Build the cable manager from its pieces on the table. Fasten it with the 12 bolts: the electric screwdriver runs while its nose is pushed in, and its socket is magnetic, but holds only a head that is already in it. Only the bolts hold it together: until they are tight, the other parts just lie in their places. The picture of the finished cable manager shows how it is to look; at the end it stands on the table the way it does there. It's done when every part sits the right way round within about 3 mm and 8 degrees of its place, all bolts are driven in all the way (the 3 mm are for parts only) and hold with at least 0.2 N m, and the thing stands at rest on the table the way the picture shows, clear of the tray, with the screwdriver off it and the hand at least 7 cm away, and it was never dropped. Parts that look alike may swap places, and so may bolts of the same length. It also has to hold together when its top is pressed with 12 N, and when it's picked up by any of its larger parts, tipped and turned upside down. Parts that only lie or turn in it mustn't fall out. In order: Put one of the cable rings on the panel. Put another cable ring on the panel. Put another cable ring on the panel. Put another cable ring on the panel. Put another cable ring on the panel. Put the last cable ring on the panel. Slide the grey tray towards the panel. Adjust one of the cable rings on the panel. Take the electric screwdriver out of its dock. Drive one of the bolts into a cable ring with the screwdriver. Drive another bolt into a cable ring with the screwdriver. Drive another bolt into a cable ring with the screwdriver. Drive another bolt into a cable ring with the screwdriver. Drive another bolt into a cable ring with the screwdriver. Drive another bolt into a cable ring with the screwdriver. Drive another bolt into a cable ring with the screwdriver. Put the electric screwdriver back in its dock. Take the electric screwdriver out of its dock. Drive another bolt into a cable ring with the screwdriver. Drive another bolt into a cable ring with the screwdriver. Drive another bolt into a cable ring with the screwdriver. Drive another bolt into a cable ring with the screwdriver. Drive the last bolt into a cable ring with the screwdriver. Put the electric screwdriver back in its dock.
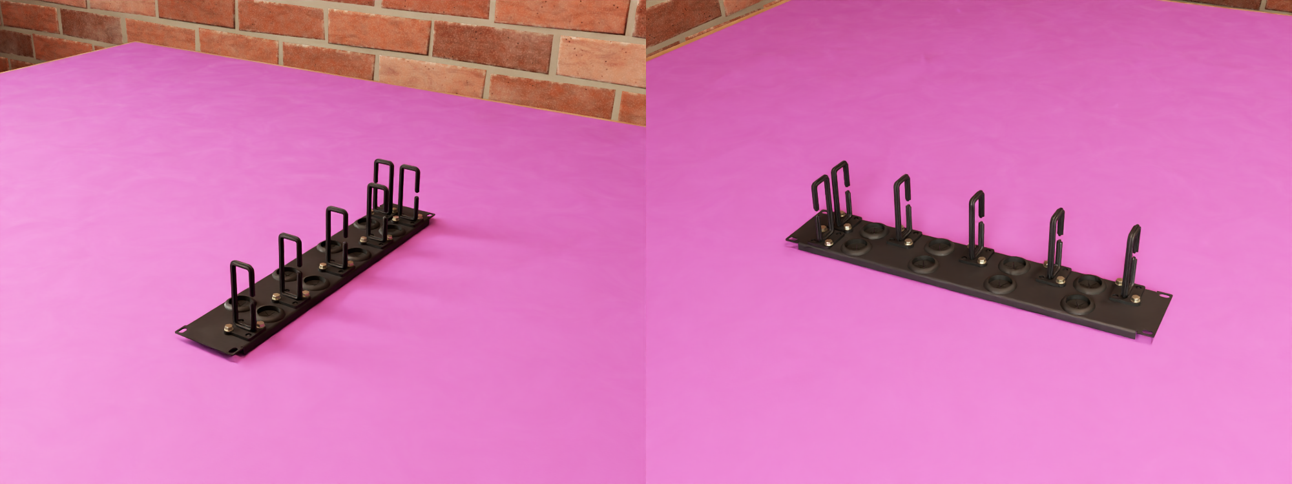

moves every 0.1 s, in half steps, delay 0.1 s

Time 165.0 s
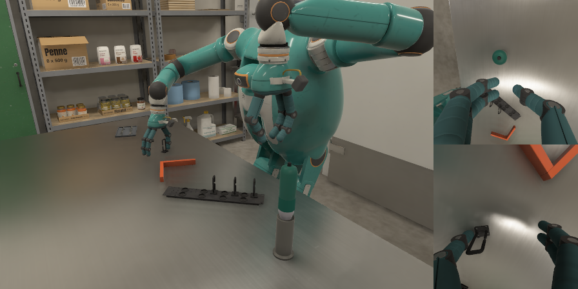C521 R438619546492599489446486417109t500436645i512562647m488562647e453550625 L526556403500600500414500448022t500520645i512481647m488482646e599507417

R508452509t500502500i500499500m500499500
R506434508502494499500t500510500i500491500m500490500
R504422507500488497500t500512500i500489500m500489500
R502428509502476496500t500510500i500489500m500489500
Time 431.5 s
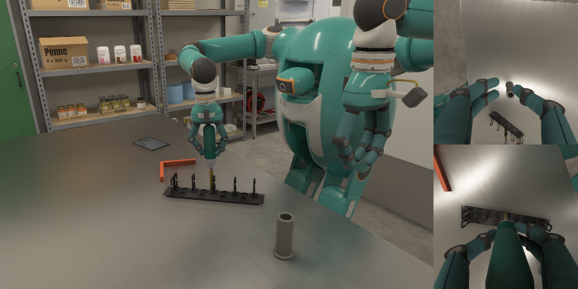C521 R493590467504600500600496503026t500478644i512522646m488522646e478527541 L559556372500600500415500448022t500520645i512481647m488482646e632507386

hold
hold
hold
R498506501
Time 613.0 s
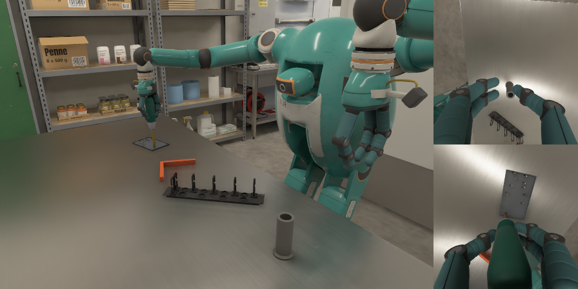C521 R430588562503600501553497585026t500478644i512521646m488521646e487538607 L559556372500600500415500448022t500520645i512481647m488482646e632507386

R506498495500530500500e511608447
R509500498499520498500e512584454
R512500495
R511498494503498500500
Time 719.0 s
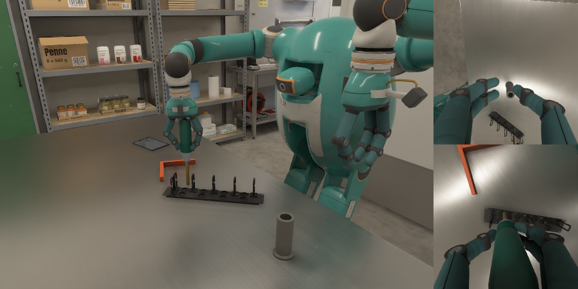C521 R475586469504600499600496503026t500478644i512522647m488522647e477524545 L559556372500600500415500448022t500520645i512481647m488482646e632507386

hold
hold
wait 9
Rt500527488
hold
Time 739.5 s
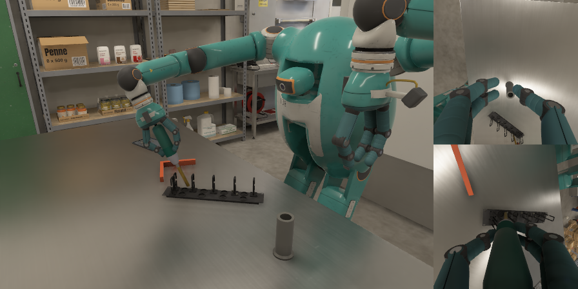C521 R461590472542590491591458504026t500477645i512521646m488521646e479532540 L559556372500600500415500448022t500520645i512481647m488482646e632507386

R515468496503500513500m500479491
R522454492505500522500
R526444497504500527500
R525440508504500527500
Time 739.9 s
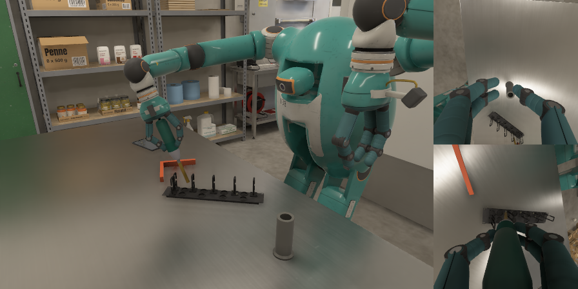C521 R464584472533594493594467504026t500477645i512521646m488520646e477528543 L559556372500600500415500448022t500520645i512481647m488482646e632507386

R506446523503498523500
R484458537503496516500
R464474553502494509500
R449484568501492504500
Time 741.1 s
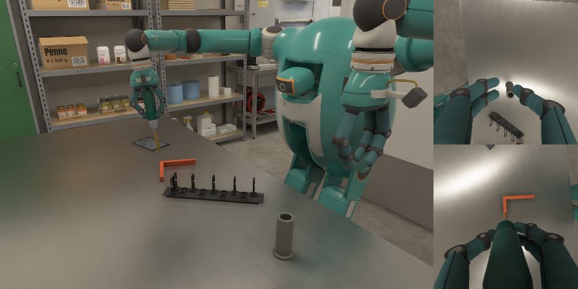C521 R441571510511599496598490518026t500477645i512521646m488520646e475517578 L559556372500600500415500448022t500520645i512481647m488482646e632507386

R462502583499490506500
R466504585499490506500
R469506588501490504500
R469508585501492504500
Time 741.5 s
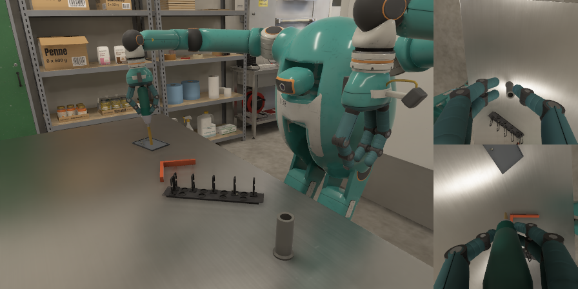C521 R433572529508600496596493526026t500477645i512521646m488520646e477516589 L559556372500600500415500448022t500520645i512481647m488482646e632507386

R469510582501492504500
R470512579501492504500
R468514581501492504500
R465516583502492506500
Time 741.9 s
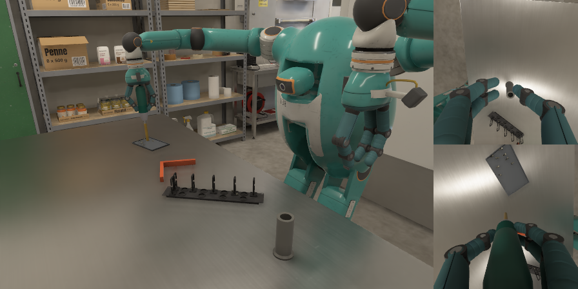C521 R427575544506600497595496531026t500477645i512521646m488520646e480516596 L559556372500600500415500448022t500520645i512481647m488482646e632507386

R465518583504492505500
R467522579503494503500m500479492
R475528564503494503500
R484532547
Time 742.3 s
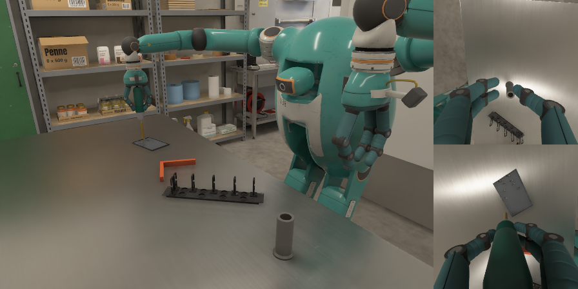C521 R418580564502600499593498536026t500477645i512521646m488520646e482518602 L559556372500600500415500448022t500520645i512481647m488482646e632507386

R493528524500498503500
R501522504
R505516493
R505512493
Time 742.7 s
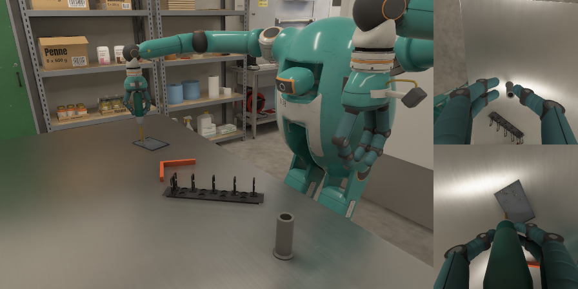C521 R417586568501600499592499538026t500477645i512521646m488520646e483519603 L559556372500600500415500448022t500520645i512481647m488482646e632507386

R502506496
hold
hold
hold
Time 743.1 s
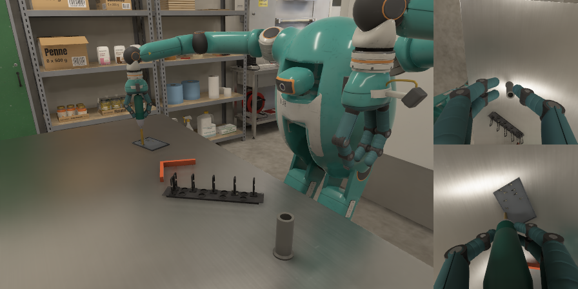C521 R418588567501600499593499538026t500477645i512521646m488520646e483520603 L559556372500600500415500448022t500520645i512481647m488482646e632507386

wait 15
R501498504
R500500510
R500502516
R501504520
R501506517502500499500
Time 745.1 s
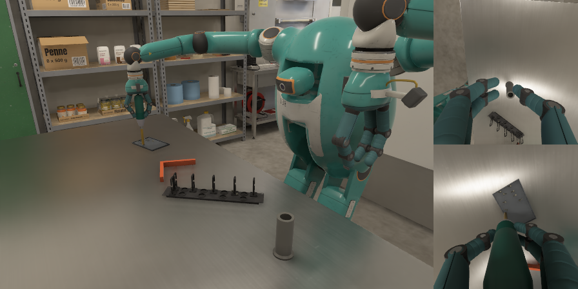C521 R418588569501600499593499538026t500477645i512521646m488520646e483520604 L559556372500600500415500448022t500520645i512481647m488482646e632507386

R500506510
R500504503
R498504501
R500504500500498500500
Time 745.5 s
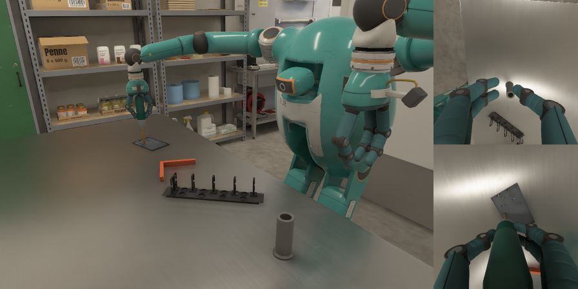C521 R418590572502600500593499538026t500477645i512521646m488520646e484521604 L559556372500600500415500448022t500520645i512481647m488482646e632507386

R500504500500494500500
R500502500500480500500
R500500500500464500500
R503500500500444500500
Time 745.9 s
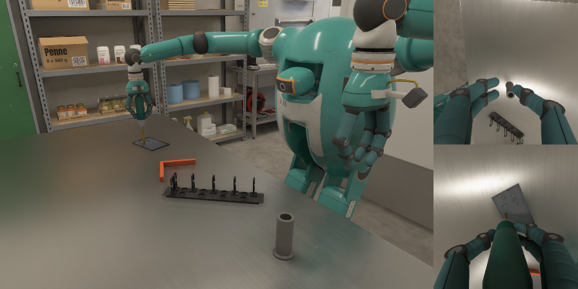C521 R418590572502600500588499547026t500477645i512521646m488520646e483521604 L559556372500600500415500448022t500520645i512481647m488482646e632507386

R503502500500428500500
R501500502500418500500
R501500502500416500500
R501500502500418500500
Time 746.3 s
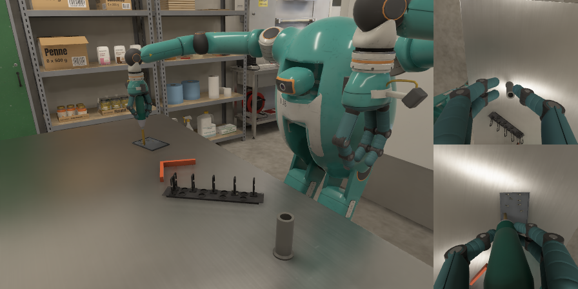C521 R418590572501600500558499581026t500477645i512521646m488520646e484521605 L559556372500600500415500448022t500520645i512481647m488482646e632507386

R500500503500418500500
R500500500500418500500
R500500500500420500500
R506500495500434500500
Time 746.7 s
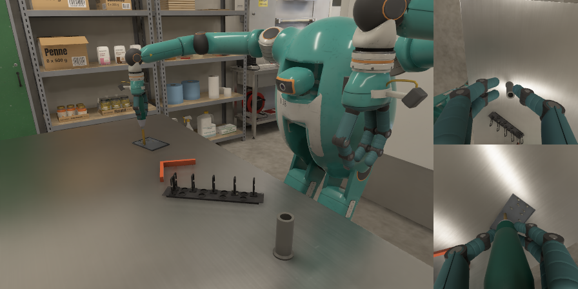C521 R418590572501600501501499600026t500477645i512521646m488520646e484521605 L559556372500600500415500448022t500520645i512481647m488482646e632507386

R514500491500450500500
R521500485500470500500
R528500480500488500500
R531500477
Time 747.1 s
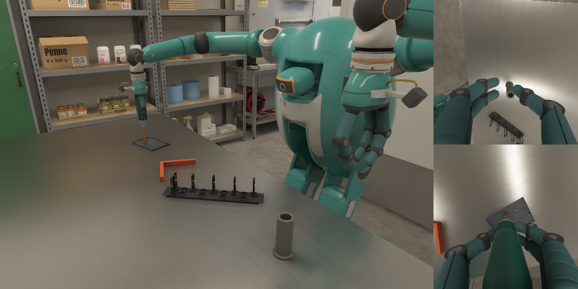C521 R422590570501600501462499593026t500477645i512521646m488520646e485520607 L559556372500600500415500448022t500520645i512481647m488482646e632507386

R531500477
R529500479
R529500479
R523500484
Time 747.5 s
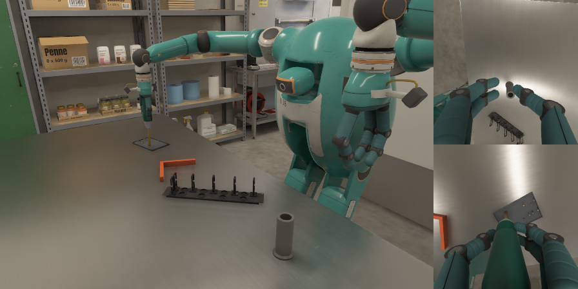C521 R427590565500600501462499593026t500477645i512521646m488520646e486519609 L559556372500600500415500448022t500520645i512481647m488482646e632507386

R514500489
R508500494
hold
hold
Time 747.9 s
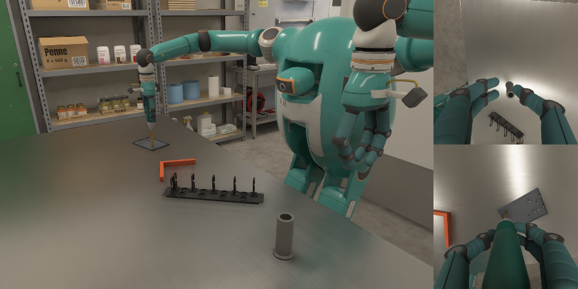C521 R431590563500600501462499593026t500477645i512521646m488520646e487519610 L559556372500600500415500448022t500520645i512481647m488482646e632507386

hold
Re501522504
hold
hold
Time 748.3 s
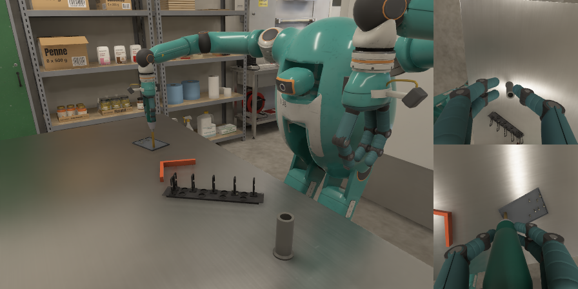C521 R431590563501600501462499593026t500477645i512521646m488520646e487520610 L559556372500600500415500448022t500520645i512481647m488482646e632507386

hold
hold
hold
hold
hold
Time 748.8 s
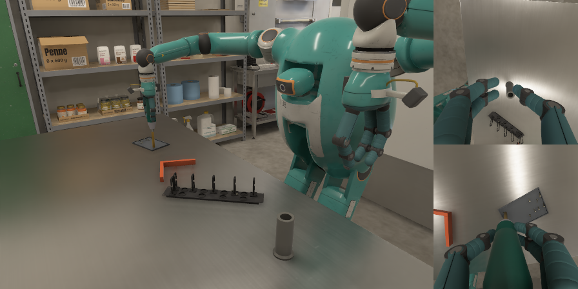C521 R431590563501600501462499593026t500477645i512521646m488520646e487521611 L559556372500600500415500448022t500520645i512481647m488482646e632507386

hold
hold
hold
hold
hold
hold
hold
hold
hold
Rm500480492
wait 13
Ri500478491
hold
hold
hold
hold
hold
hold
hold
hold
hold
hold
hold
R500500500500504500500
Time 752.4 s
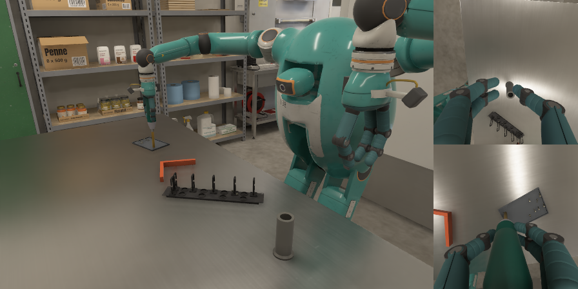C521 R431590563501600501462499593026t500477645i512521646m488520646e487521611 L559556372500600500415500448022t500520645i512481647m488482646e632507386

R499500498500512500500
R499500498500526500500
R499502498500540500500
R502500499500544500500
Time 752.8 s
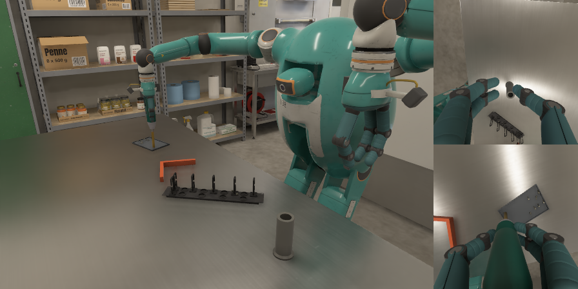C521 R431590563501600501480499598026t500477645i512521646m488520646e487522610 L559556372500600500415500448022t500520645i512481647m488482646e632507386

R506500498500542500500
R509500495500530500500
R511502494500514500500
R509502495500498500500
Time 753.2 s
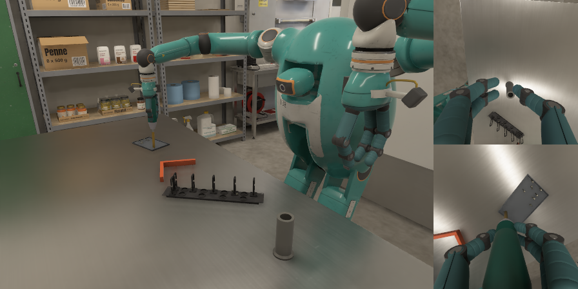C521 R432590562501600501502499600026t500477645i512521646m488520646e487521611 L559556372500600500415500448022t500520645i512481647m488482646e632507386

R506500498500488500500
R503500497500482500500t500528487
R500498500500476500500
R500492500500478500500
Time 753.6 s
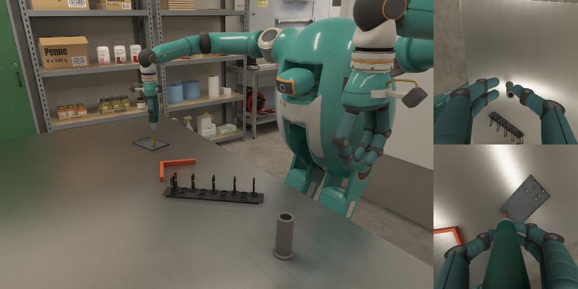C521 R433590561500600501492499600026t500477645i512521646m488520646e487521611 L559556372500600500415500448022t500520645i512481647m488482646e632507386

R500486500499484498500
R499476506497496500500
R501468514497508500500
R502464522494524502500
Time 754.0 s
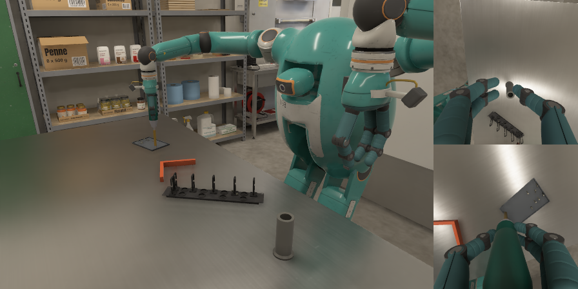C521 R433587562501600500484500599026t500477645i512521646m488520646e488520612 L559556372500600500415500448022t500520645i512481647m488482646e632507386

R502468524491538502500
R501474530488552502500
R499478530486558501500
R499480530483562501500
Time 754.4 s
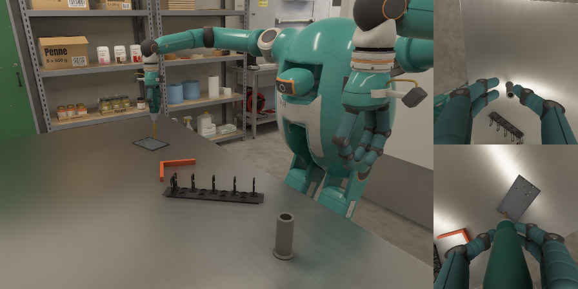C521 R433581568498600493515507599026t500477645i512521646m488520646e492515617 L559556372500600500415500448022t500520645i512481647m488482646e632507386

R500484528482562500500
R502488524482560497500
R502490522482560494500
R502492522481562492500
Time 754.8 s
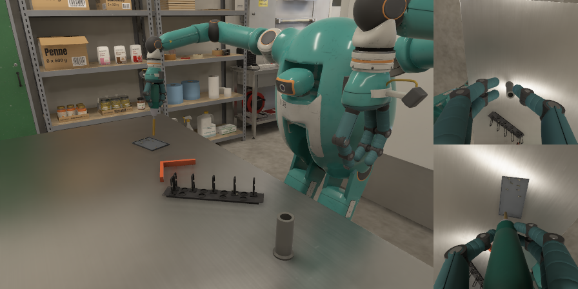C521 R433578573494598482557518580026t500478645i512521646m488520646e498509623 L559556372500600500415500448022t500520645i512481647m488482646e632507386

R503494523480562491500
R504496520478560489500
R504496517477560488500
R503500513476558486500
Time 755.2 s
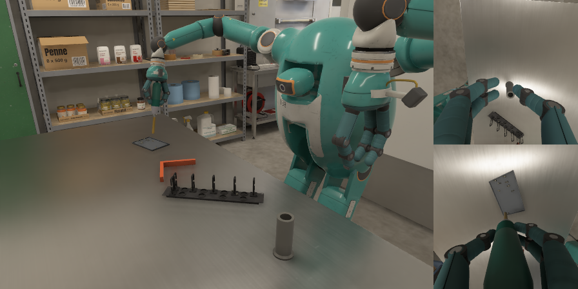C521 R434577577490595470587523543026t500478645i512521646m488520646e504504627 L559556372500600500415500448022t500520645i512481647m488482646e632507386

R505502512476558486500
R506506511476556483500
R506506511475554482500
R508508509473554480500
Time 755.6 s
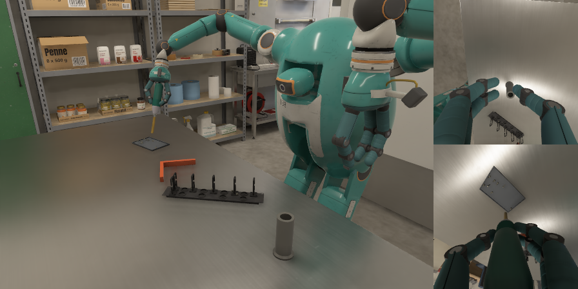C521 R434578579485590458599515498026t500478645i512521646m488520646e508499628 L559556372500600500415500448022t500520645i512481647m488482646e632507386

R508510509472554479500
R510514510472552476500
R512514511471550474500
R512516511470548473500
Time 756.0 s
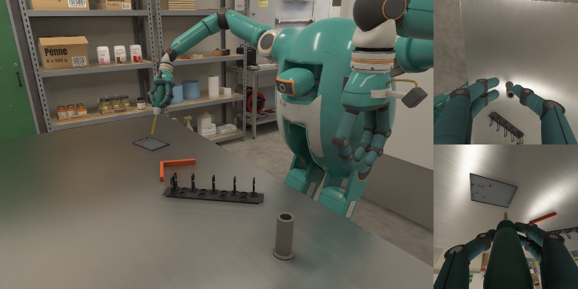C521 R436581581481583447591495458026t500478645i512521646m488520646e510496629 L559556372500600500415500448022t500520645i512481647m488482646e632507386

R513520513469548471500
R511522514467546470500
R514524514467544470500
R513528515466544468500
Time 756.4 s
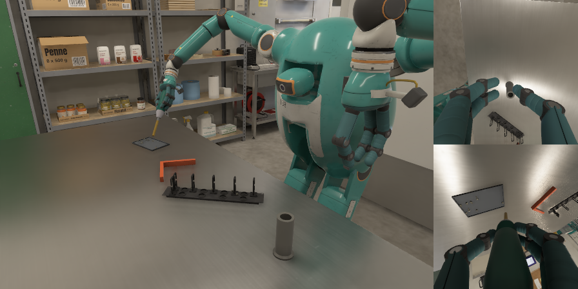C521 R438585584477573436567464435026t500477645i512521646m488520646e511497630 L559556372500600500415500448022t500520645i512481647m488482646e632507386

R512532518465542467500
R512532524464538465500
R516532529462536464500
R516534536462536464500
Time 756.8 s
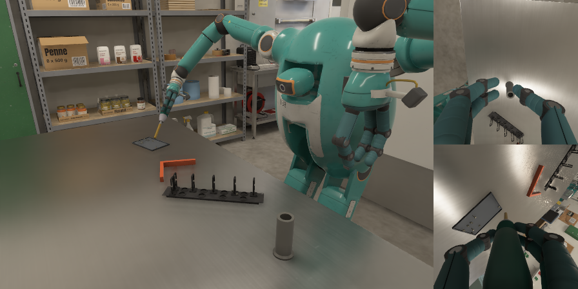C521 R442593589473560424528430435026t500477645i512521646m488520646e509504631 L559556372500600500415500448022t500520645i512481647m488482646e632507386

R517536540462534464500
R516540544464528465500
R511542545466524468500
R509540536475518476500
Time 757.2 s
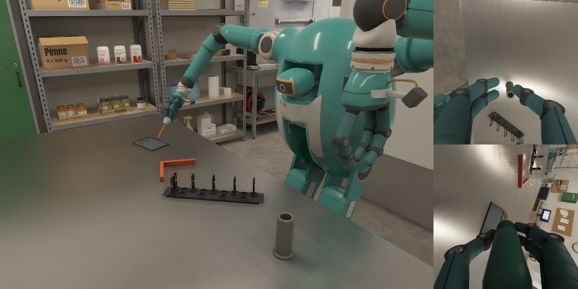C521 R444601597470547417498413451026t500477645i512521646m488520646e508513632 L559556372500600500415500448022t500520645i512481647m488482646e632507386

R509534524484510484500
R506524511491506492500
R504514502
R502506499
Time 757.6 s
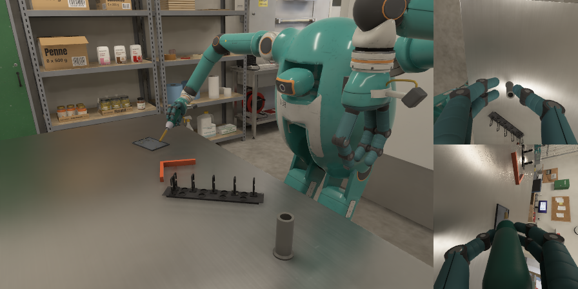C521 R446607601468541415486409462026t500477645i512521646m488520646e507524632 L559556372500600500415500448022t500520645i512481647m488482646e632507386

hold
hold
hold
hold
hold
hold
hold
hold
hold
hold
R500498500m500481493
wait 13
R499498498
R497498490
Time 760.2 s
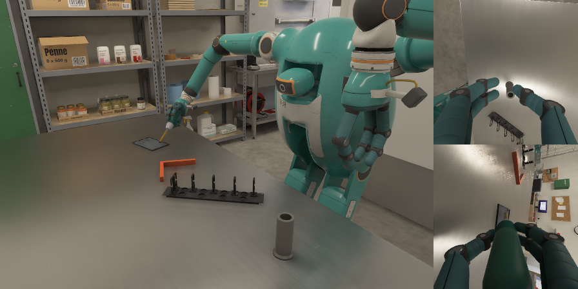C521 R446608601468541415486409461026t500477645i512521646m488520646e507524632 L559556372500600500415500448022t500520645i512481647m488482646e632507386

R495498478502500499500
R496498470
R496502467
R495508475e491502492
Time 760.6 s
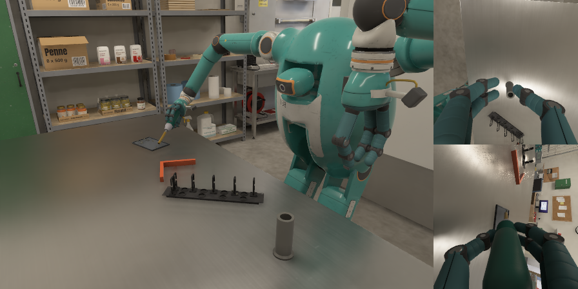C521 R445608596468542415485409461026t500477645i512521646m488520646e506523632 L559556372500600500415500448022t500520645i512481647m488482646e632507386

R494512487
R492510491
R495508491
R494498489
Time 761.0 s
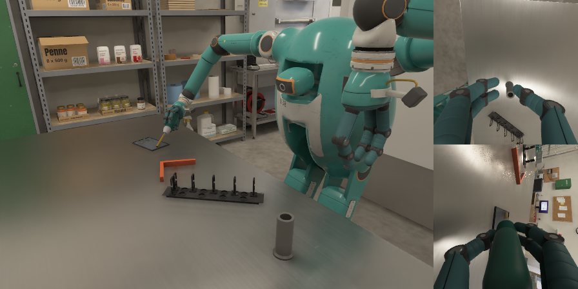C521 R444610593468542415485409461026t500477645i512521646m488520646e505525631 L559556372500600500415500448022t500520645i512481647m488482646e632507386

R495496488
R497498487
R497500487
R497500490
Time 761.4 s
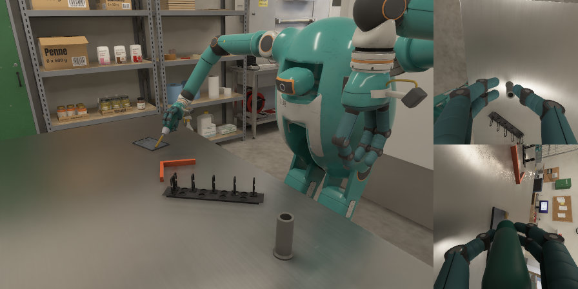C521 R443610590468542415485409461026t500477645i512521646m488520646e504525630 L559556372500600500415500448022t500520645i512481647m488482646e632507386

R498500491
R498500494
R497500497501500502500
R496502498507494512500
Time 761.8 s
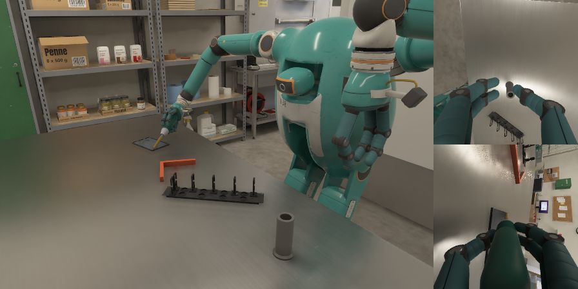C521 R442610589468542415486409461026t500477645i512521646m488520646e504525630 L559556372500600500415500448022t500520645i512481647m488482646e632507386

R499502498510486525500
R499502498517478543500
R502502499519474552500
R500498497511486530500i500479492
